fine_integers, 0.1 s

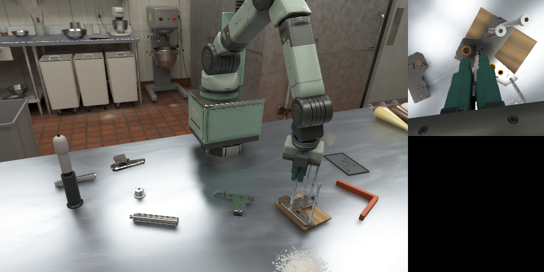R 457 24 133, -18 16 -97, 69 73 -1, 10. Camera 975 -466 579, -84 32 -44, 35 94 1
45692,2373,13293,-10794,-27009,-1234,963

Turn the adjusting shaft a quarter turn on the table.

44967,1981,13502,-12942,-26135,-1494,0
